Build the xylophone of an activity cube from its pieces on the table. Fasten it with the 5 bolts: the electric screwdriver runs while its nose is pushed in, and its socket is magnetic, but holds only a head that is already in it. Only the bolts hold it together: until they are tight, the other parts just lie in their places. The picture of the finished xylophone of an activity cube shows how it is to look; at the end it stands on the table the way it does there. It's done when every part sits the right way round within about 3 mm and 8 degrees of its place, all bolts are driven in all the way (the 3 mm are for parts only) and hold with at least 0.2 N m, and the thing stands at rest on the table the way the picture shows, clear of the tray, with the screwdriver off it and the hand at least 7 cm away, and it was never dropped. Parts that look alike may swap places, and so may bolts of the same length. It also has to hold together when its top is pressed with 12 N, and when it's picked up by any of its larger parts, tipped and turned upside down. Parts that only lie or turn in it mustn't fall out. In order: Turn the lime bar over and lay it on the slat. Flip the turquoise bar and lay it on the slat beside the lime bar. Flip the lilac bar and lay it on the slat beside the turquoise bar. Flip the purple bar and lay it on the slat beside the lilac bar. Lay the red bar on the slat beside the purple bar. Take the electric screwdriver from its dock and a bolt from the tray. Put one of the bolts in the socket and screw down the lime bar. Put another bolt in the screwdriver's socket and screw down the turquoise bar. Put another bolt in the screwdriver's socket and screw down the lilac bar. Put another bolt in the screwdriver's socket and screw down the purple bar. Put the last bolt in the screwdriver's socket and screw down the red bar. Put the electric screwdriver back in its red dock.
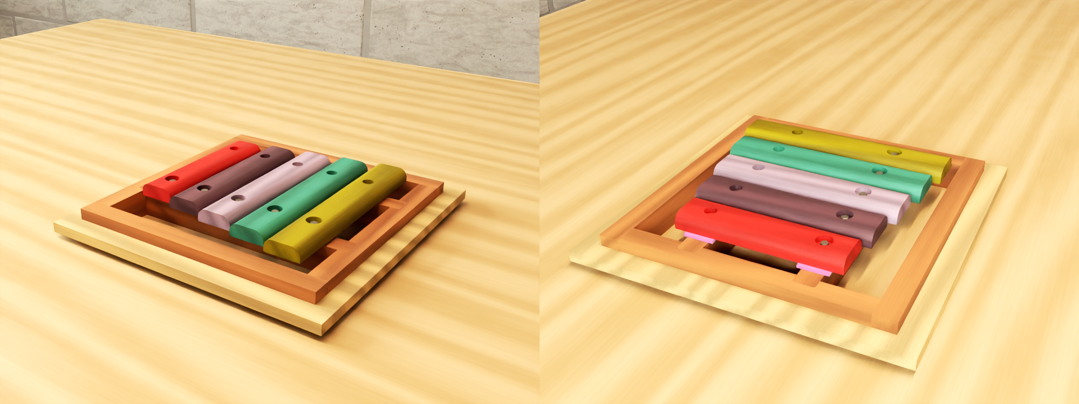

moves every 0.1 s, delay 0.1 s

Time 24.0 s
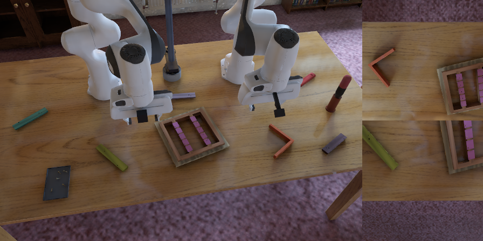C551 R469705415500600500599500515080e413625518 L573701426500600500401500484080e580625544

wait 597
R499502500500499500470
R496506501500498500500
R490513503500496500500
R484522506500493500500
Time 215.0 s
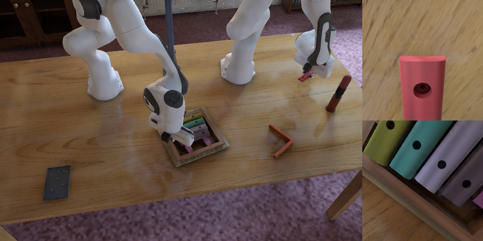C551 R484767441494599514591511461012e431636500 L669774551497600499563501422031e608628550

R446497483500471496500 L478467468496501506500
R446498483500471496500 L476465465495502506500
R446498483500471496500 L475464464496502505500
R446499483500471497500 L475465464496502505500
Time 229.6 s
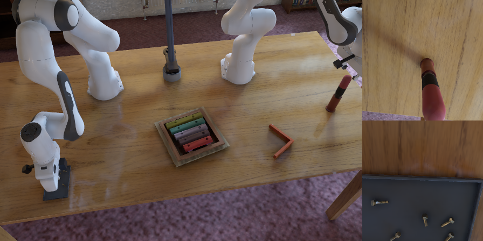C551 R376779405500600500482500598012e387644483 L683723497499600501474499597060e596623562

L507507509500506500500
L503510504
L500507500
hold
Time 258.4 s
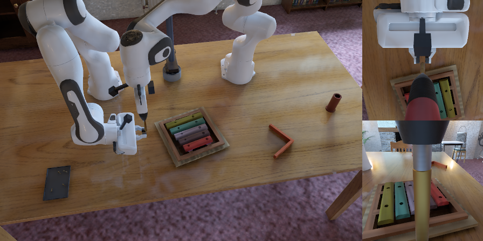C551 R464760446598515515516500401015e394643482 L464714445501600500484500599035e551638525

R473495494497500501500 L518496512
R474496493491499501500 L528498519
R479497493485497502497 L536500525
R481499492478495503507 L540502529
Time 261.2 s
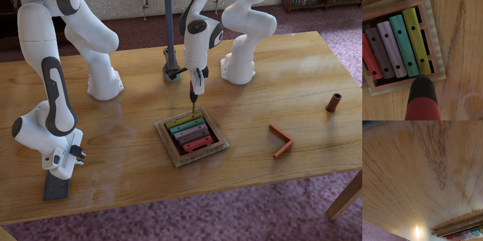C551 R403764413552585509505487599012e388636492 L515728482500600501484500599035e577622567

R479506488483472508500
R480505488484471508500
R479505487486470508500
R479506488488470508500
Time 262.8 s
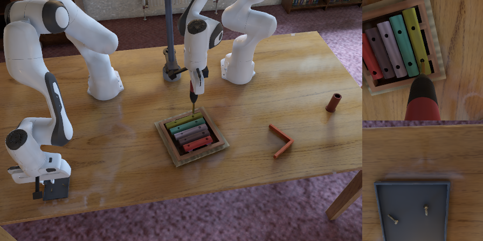C551 R371774394502600500401502485012e379647482 L515728482500600501484500599035e577622567

R499511500
R500506501500500500500
R500501500
hold
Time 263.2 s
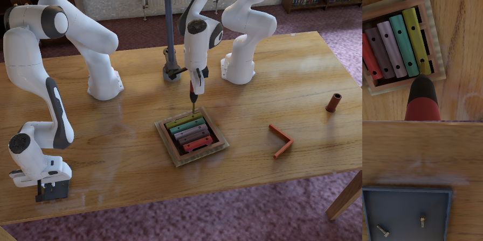C551 R370779394500600500402501482012e378650480 L515728482500600501484500599035e577622567

hold
hold
R500500500
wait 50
R500504500 L500501500
R500509500500499500500 L500505499
R500514501500498500500 L500508499
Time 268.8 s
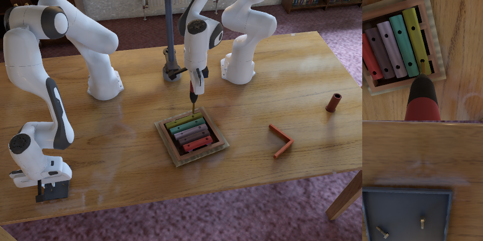C551 R370780394500600500402500482012e378650479 L515729482500600501484500599035e577622567

R499514502 L500507499
R499511501500499500500 L500506499
R499508500 L500506499
R500506500 L500506500
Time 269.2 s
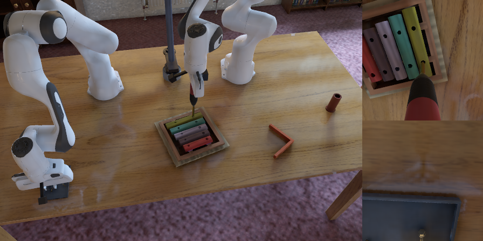C551 R370785394500600500402500480012e377653477 L515732482500600501484500599035e576622565

L500504501
R500502500 L500505501
hold
hold
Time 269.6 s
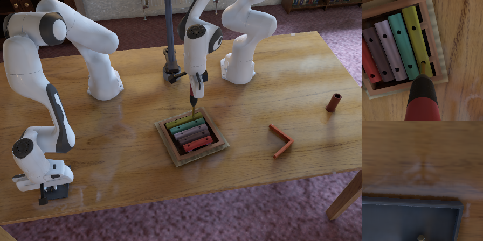C551 R370786394500600500402500480012e377654476 L515733481501600500485500599035e575622564

hold
hold
hold
hold
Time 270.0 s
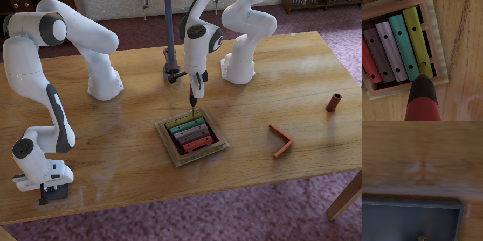C551 R370786394500600500402500480012e377654476 L515733481500600500484500599035e575622564

hold
hold
hold
hold
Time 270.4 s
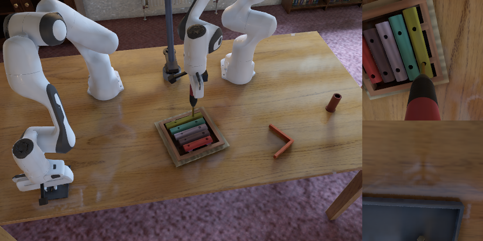C551 R370786394500600500402500480012e377654476 L515733481500600500484500599035e575622564

hold
hold
hold
hold
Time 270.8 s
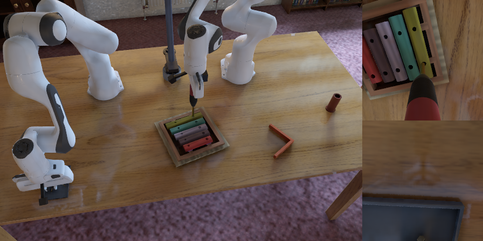C551 R370786394500600500402500480012e377654476 L515733481500600500484500599035e575622564

hold
L501500502
L501495502
L501491502
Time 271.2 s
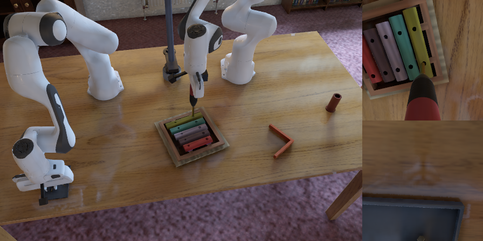C551 R370786394500600500402500480012e377654476 L515733482500600500484500599035e576622565

L500488500
L499489499
hold
hold
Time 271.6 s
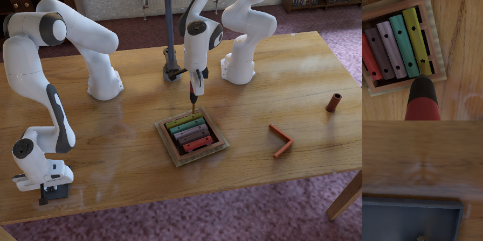C551 R370786394500600500402500480012e377654476 L515729482500600501484499599035e577622567

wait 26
L500500500
L500502500
L500505500
L500506500
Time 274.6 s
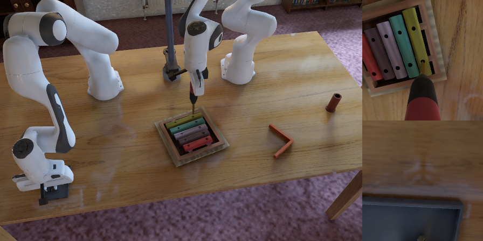C551 R370786394500600500402500480012e377654476 L515730482500600501484500599035e577622566

L500505501
L500505500
L500505500
L500505500
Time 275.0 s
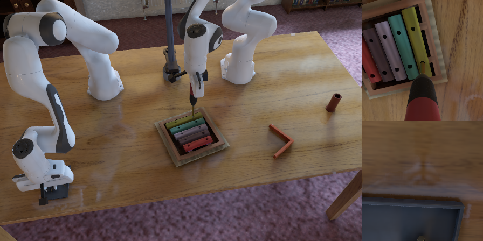C551 R370786394500600500402500480012e377654476 L515733482500600501485500599035e576622565

L500505500
hold
hold
hold
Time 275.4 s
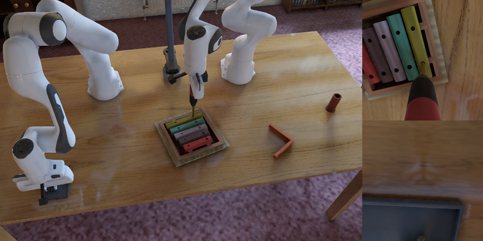C551 R370786394500600500402500480012e377654476 L515734482501600501485499599035e575622564

hold
L500498500
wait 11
R500500500500500500488
L500500500
L500502500
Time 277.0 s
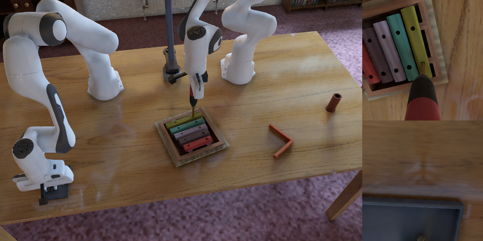C551 R370786394500600500402500480008e377654476 L515734482501600501484499599035e575622563

L500504500
L500504500
L500505500
hold
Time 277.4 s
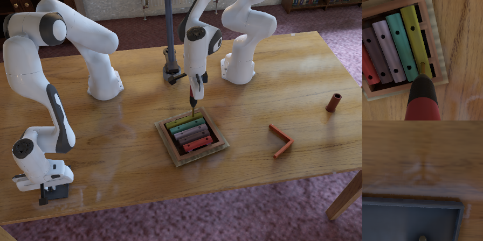C551 R370786394500600500402500480002e377654476 L515735482501600501484499599035e575622563

R500497500
R500493500
R501484500500501500500 L501503501
R502476501500502500500
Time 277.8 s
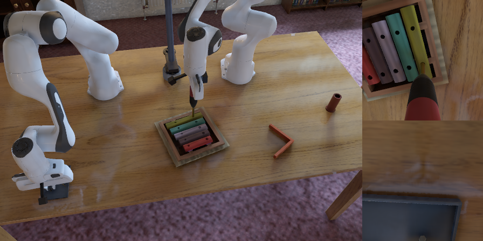C551 R370784394500600500402500480002e377654477 L515735482501600501485499599035e575622563

R506475502500506499500
R511483505501513498500 L500504500
R519490509501520497500
R526492511502526496500
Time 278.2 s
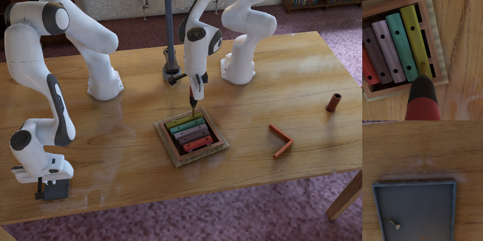C551 R373776396502600500400502494002e379648481 L515736482501600501484499599035e575622563

R530492514503530495500e517487508
R532492517504532495500
R532492517504533495500
R533493516505533495500
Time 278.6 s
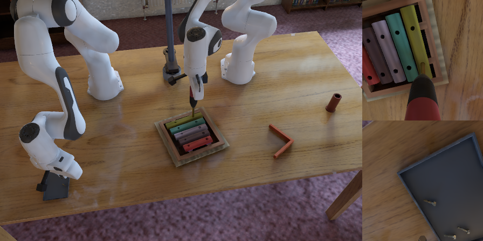C551 R386772402510600501408508539002e386642485 L515736482501600501484499599035e575622562

R533494516506533495500
R533494516506533495500
R533494516507533495500
R533495515508532496500 L500503501
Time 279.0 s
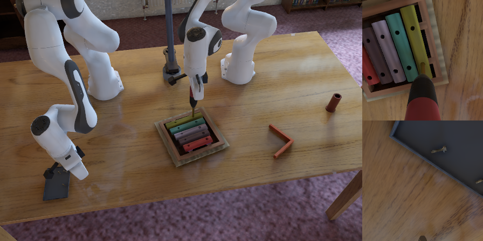C551 R400770409518598502440509579002e391638489 L515736482501600501484499599035e575622562

R532495515509532496500
R532496516509532496500
R532495515509532496500 L501504501
R533496516510532496500
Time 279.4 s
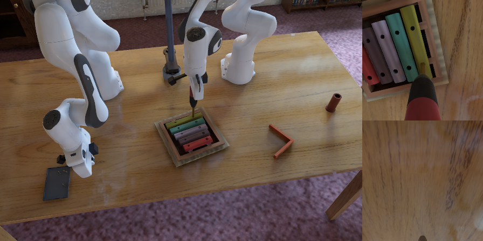C551 R414768415526597504485500599002e397635493 L515736482501600501485499599035e575622562

R532495515511532496500
R532496516512531496500
R533496516512531496500 L500503501
R533497516513531496500
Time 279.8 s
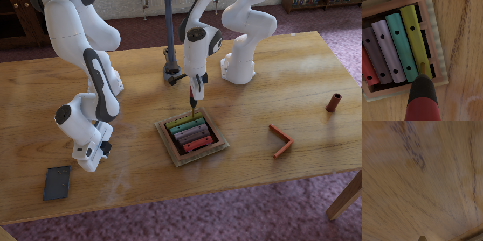C551 R427766422533594506532483593002e402632496 L515736482501600501484499599035e575622562

R533497515513531496500 L500503500
R533498516514530496500
R533499516515530497500
R532499515516530497500
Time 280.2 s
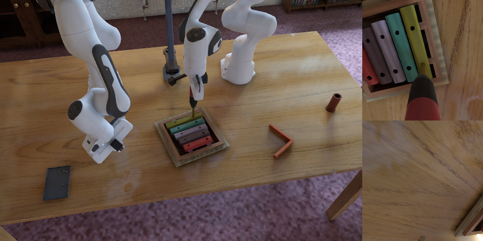C551 R441765429541591507568464564002e406631499 L515736482501600501485499599035e574622562

R531499515516529497500
R530500516516529497500
R531500516517529497500
R532500515518529497500 L501504501
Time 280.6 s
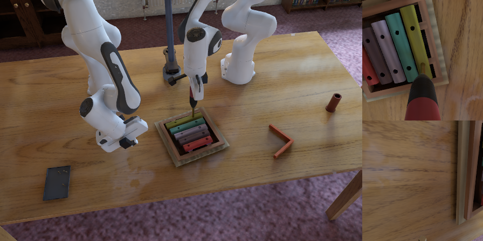C551 R454765435548587508585451517002e410631500 L515736482501600501484499599035e574622562

R533500515518528497500
R532500515519528497500
R533501516519527497500 L500503500
R533502516520527497500
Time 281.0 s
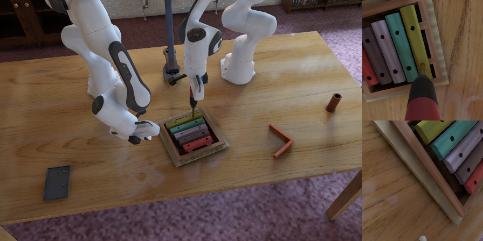C551 R468765441556582509580450467002e413631500 L515736482501600501484499599035e575622562

R533502517521527498500 L501504500
R532501517521526498500 L501504501
R532501517521525498500
R532503515522525498500
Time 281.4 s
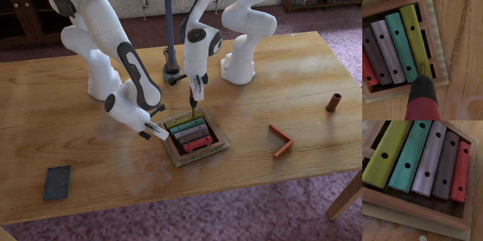C551 R482766449562578510556465425002e417632498 L515737482500600501484499599035e574622562

R530503514522524498500 L500503500
R528504514521522498500
R525503512516518498500
R521505510512512499500
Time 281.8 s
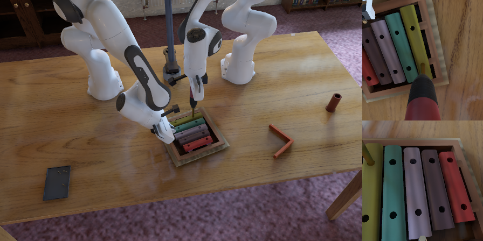C551 R495767454568572511525491403002e420635495 L515737482501600501484499599035e574622562

R518509507507507499500
R518514504504503499500
R516514503
R510511501
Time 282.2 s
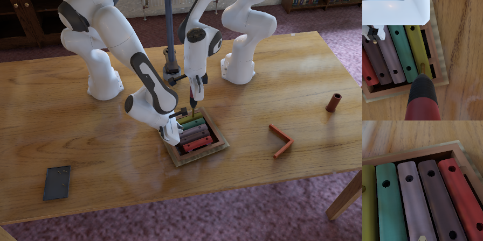C551 R503771457570570512516501401002e424639490 L515737482501600501484499599035e574622562

R505507500
R502506500
R500504500
R499503499
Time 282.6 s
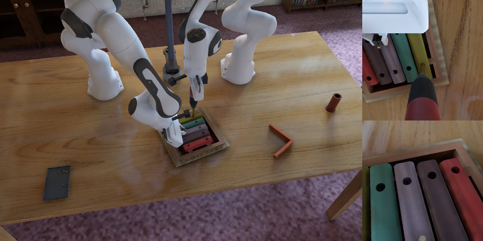C551 R505775457570571512516501401002e426643487 L515737482501600501484499599035e574622562

hold
R500502500
hold
R500502500
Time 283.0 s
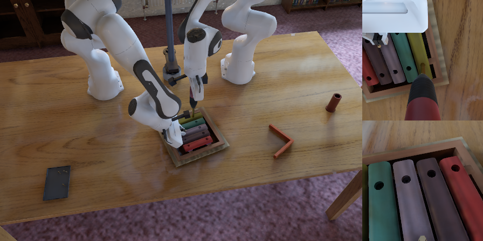C551 R505775457570570512516501401002e426643486 L515737482501600501484499599035e574622562

hold
R499502500
hold
hold
R500502500
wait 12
L500501501
L500498501
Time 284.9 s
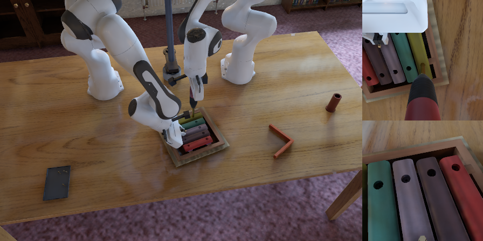C551 R505776457570570512516501401002e426644485 L515737482501600501484499599035e574622562

L501494501
L501491501
L500486500
L499484500
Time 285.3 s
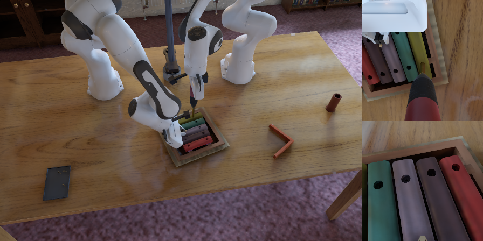C551 R505776457570570512516501401002e426644485 L515735482500600501484499599035e575622564

L500480500
L500473500
R497498500 L500470499
R494493499 L500474499e509500509
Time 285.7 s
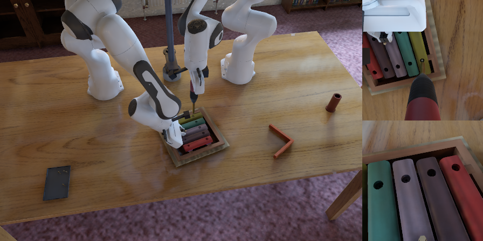C551 R505776457570570512516501401002e426644485 L515726482500600501484500599035e578622569

R489485498500500499500 L500478500
R483479497500500498500 L500478500
R476478495501500494500 L500478500
R472481492502500488500 L499478499
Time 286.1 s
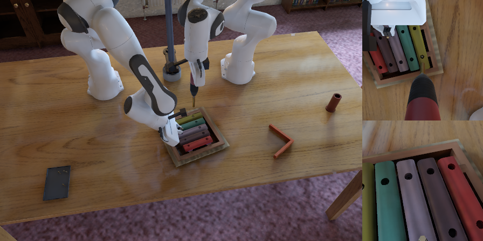C551 R500770456571570511515500401002e423639490 L515717482500600501485500599035e581622573

R464485489503500483500 L495482496
R457487486504500478500 L489487491
R452489485505500475500 L480490485
R450491486505500474500 L470490478
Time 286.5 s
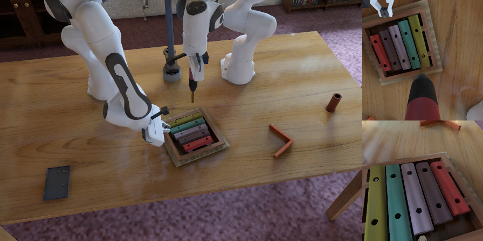C551 R486763452584552512515499401002e413635493 L513709480500600501484500599035e581622573

R456494488505499476500 L463490473
R465497490504499480500 L459490470
R477499493503500487500 L459492468
R487500496501500493500 L458494468
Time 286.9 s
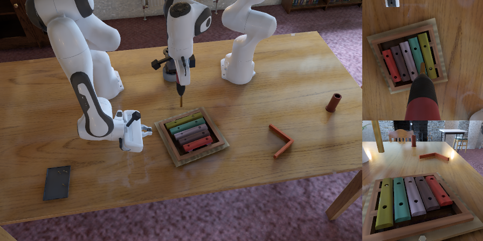C551 R468760447596522515516500401002e399640485 L499705470501600501484499599035e573623559

R495501498500500497500 L458497467
R498501500 L457498467499500501500
L460501469
R500500500 L462502472
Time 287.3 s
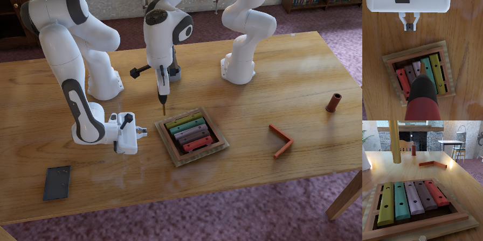C551 R465760446598515515515500401002e396642482 L481704456501600501484499599035e562628540

L469504478
L476506485
L483508491
L487509497
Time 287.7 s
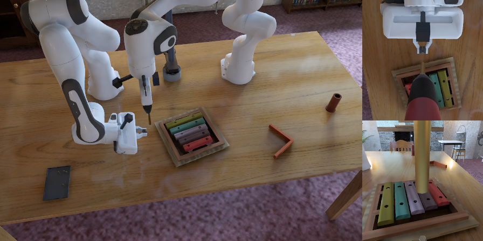C551 R465760446598515515515500401002e396642482 L468706446501600501484500599035e553636528

L492506500
hold
hold
hold
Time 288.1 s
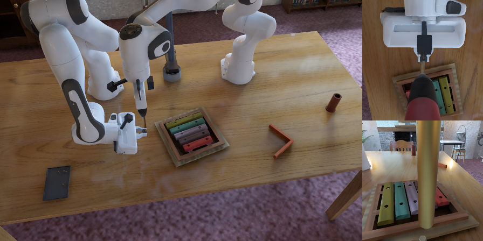C551 R465760446598515515515500401002e396642482 L464709445500600500484500599035e551638526

hold
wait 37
L500502500
L500507501
L501511501
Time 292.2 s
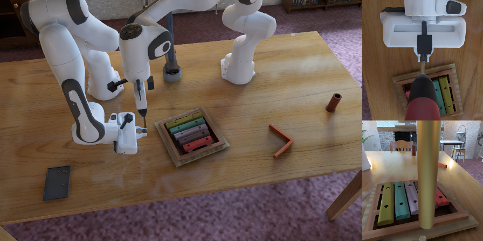C551 R465760446598515515515500401002e396642482 L464709445500600500484500599035e551638526

L501510501
R500499500 L500508500
L500506501
L500505501
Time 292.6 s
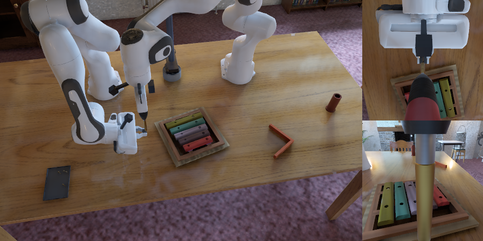C551 R465760446598515515515500401002e396642482 L464714446500600500484500599035e551638526

L500505501
L500507500
hold
L501506501
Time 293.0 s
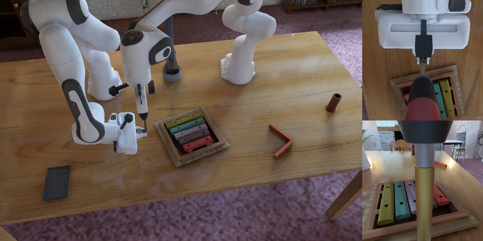C551 R465761446598516515515500401002e396642482 L464715446500600500484500599035e551638525

L501505501
L501504500
L500502500
R500499500 L500500501
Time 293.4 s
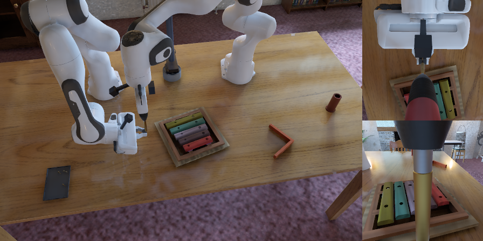C551 R465760446598515515515500401001e396642482 L464715446500600500484500599035e551638525

L500499501
hold
hold
hold
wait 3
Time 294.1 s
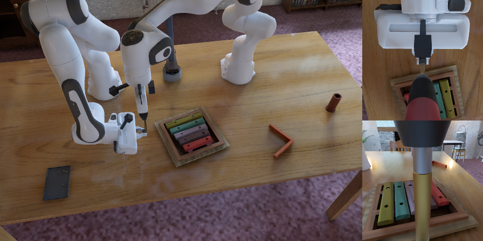C551 R465760446598515515515500401001e396642482 L464715446500600500484500599035e551638526

hold
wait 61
R500500500500500500514
hold
L500499500
